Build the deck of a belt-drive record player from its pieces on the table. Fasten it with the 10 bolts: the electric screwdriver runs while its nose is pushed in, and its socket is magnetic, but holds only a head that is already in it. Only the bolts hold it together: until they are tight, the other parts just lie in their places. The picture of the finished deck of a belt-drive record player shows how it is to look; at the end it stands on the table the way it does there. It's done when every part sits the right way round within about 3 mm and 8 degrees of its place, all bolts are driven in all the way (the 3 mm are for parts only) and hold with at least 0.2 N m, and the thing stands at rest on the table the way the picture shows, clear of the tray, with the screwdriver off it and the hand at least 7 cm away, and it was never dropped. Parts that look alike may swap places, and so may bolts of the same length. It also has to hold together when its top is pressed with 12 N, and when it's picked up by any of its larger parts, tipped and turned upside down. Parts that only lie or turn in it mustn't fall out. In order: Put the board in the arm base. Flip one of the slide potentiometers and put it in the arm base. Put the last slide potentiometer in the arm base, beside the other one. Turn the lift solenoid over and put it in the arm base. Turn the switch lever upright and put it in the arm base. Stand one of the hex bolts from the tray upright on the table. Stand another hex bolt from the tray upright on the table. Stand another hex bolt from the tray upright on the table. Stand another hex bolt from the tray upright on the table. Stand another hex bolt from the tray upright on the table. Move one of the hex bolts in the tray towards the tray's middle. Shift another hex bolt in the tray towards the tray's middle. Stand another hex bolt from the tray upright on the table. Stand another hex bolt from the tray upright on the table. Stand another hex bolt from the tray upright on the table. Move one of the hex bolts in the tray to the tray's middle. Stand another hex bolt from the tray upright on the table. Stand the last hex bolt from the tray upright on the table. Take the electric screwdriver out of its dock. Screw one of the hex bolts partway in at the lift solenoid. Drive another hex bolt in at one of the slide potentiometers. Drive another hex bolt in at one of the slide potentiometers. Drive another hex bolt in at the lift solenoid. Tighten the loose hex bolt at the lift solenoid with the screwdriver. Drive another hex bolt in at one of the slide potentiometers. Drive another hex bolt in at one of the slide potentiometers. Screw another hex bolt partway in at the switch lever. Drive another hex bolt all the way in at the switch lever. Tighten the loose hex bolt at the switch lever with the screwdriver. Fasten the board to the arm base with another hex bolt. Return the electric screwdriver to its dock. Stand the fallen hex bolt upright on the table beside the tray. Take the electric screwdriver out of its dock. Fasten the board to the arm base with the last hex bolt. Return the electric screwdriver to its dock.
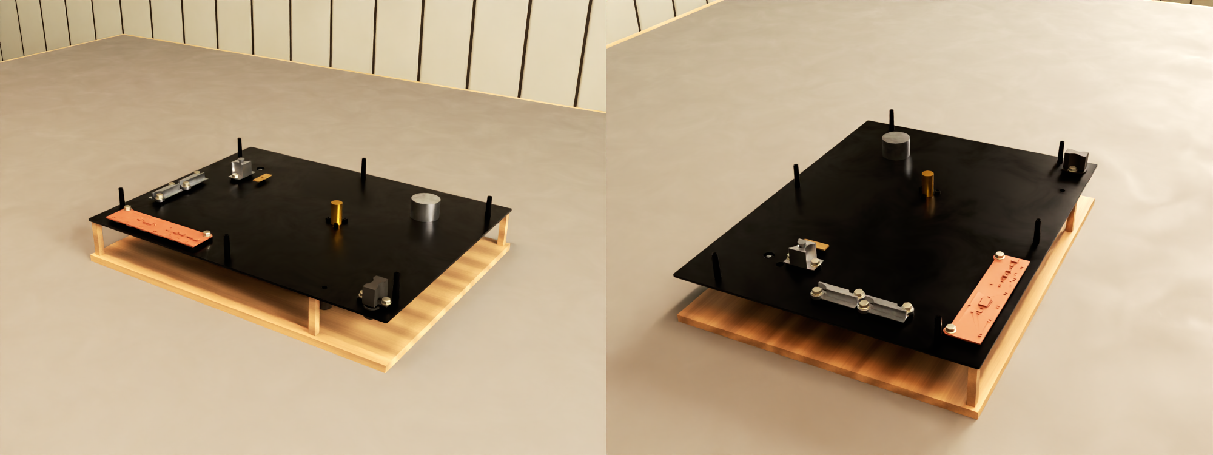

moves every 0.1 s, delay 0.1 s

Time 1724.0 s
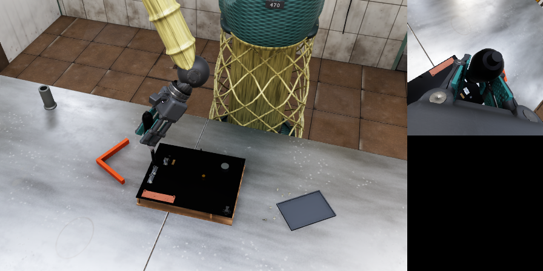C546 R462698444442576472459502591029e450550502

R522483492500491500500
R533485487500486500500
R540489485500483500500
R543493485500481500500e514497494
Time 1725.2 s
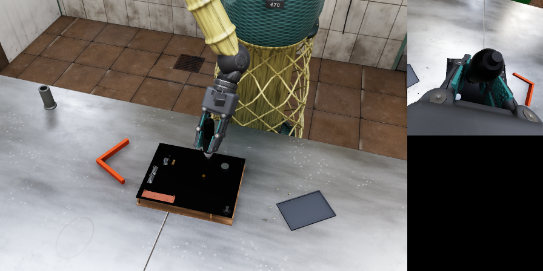C546 R507690427472576442410501544029e468545496

R544508483500480499500e509512487
R543508483500481499500
R543509484500481500500
R544511484500480500500e510517484
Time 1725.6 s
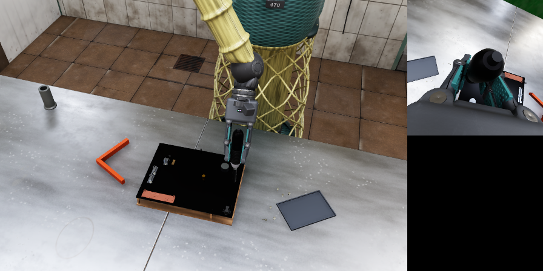C546 R526694419490576436402501517029e474550490

R544514485500481500500
R541517486500482499500
R534517489500484499500
R526516492500487499500
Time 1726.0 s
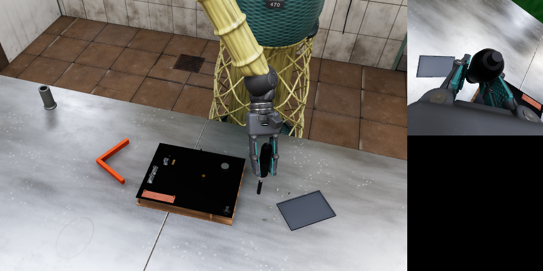C546 R545700413507577436401501490029e481557483

R517514495499492499500
R509512497499495499500
R503508499
R501503499
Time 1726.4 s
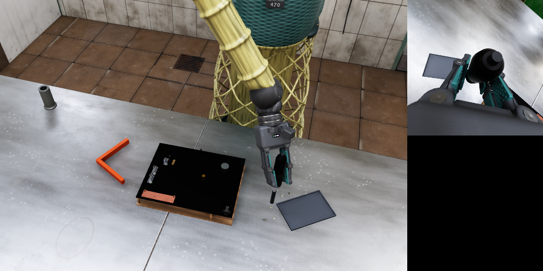C546 R553706410516576437403501477029e482564478

hold
hold
hold
hold
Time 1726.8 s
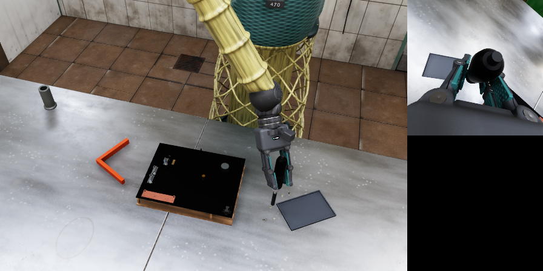C546 R553707410517576437403502476029e481565477

hold
R500499501
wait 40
R499502502
R499505503
